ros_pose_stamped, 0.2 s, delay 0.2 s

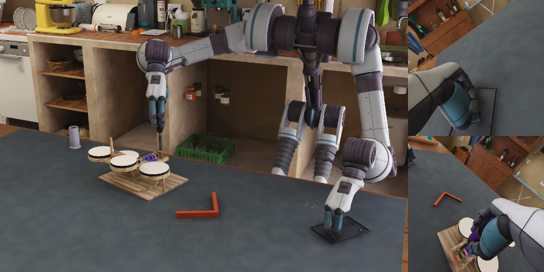R 646 -370 976, -2 1 -100, 94 34 -1, 25, tips 23 35 153, 33 80 154, 9 81 154. L 762 286 766, 2 -3 -100, -100 3 -3, 0, tips 24 -44 133, 27 -72 136, 9 -54 92. Base. Camera 2017 472 1547, -84 -41 -37, -44 90 0
right_pose: {position: {x: 0.6457, y: -0.3704, z: 0.9757}, orientation: {x: -0.573, y: -0.819, z: 0.003, w: 0.009}}
right_gripper: {position: 0.0246}
right_thumb: {thumb_x: 0.0226, thumb_y: 0.0355, thumb_z: 0.1530}
right_index: {index_x: 0.0333, index_y: 0.0797, index_z: 0.1543}
right_middle: {middle_x: 0.0089, middle_y: 0.0813, middle_z: 0.1541}
left_pose: {position: {x: 0.7616, y: 0.2863, z: 0.7659}, orientation: {x: 0.696, y: -0.718, z: 0.020, w: 0.003}}
left_gripper: {position: 0.0000}
left_thumb: {thumb_x: 0.0240, thumb_y: -0.0444, thumb_z: 0.1330}
left_index: {index_x: 0.0270, index_y: -0.0719, index_z: 0.1355}
left_middle: {middle_x: 0.0089, middle_y: -0.0543, middle_z: 0.0925}
base: {forward: 0.0000, left: 0.0000, turn_left: 0.000}

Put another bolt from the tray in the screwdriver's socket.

right_pose: {position: {x: 0.6456, y: -0.3697, z: 0.9774}, orientation: {x: -0.574, y: -0.819, z: 0.002, w: 0.009}}
right_gripper: {position: 0.0099}
right_thumb: {thumb_x: 0.0238, thumb_y: 0.0585, thumb_z: 0.1459}
right_index: {index_x: 0.0315, index_y: 0.0694, index_z: 0.1514}
right_middle: {middle_x: 0.0090, middle_y: 0.0684, middle_z: 0.1492}
left_pose: {position: {x: 0.7617, y: 0.2863, z: 0.7614}, orientation: {x: 0.696, y: -0.718, z: 0.021, w: 0.003}}
left_thumb: {thumb_x: 0.0241, thumb_y: -0.0451, thumb_z: 0.1331}
left_middle: {middle_x: 0.0089, middle_y: -0.0543, middle_z: 0.0918}
base: {forward: -0.0002, left: 0.0000, turn_left: 0.000}
